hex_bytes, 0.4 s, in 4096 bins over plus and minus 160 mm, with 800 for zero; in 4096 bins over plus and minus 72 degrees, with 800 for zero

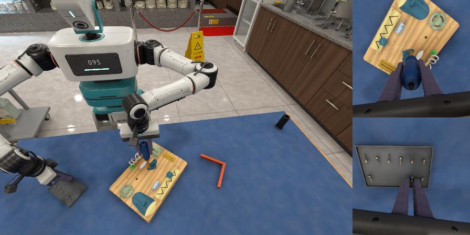R -493 749 293, 12 98 17, -81 -1 58, 9. L -115 584 343, 0 100 0, -99 0 -16, 33. Base. Camera 768, 2 73 68, 100 -2 0

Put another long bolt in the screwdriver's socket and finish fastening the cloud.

80980081E7FE7FD802E708017FF828800800800D2C800800800
